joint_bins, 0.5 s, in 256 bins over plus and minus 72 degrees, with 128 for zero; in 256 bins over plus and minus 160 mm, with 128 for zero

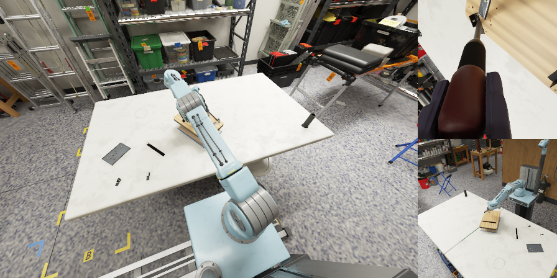R joints -13 67 -17 39 -60 120 -10, 704 -9 234, -30 -58 -76, 33 68 -65, 34. Torso joints 551. Base. Camera 11 160 772, 59 -21 -78, -34 -94 0

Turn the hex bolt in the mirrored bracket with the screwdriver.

135 113 138 149 142 105 141 89 128 128 128 128
